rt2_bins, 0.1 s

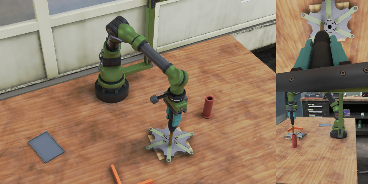R 444 74 190, 0 0 -100, -100 0 0, 36. Camera 1294 -541 1290, -65 35 -68, 45 89 3

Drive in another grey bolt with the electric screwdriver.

0 128 128 128 128 128 128 187
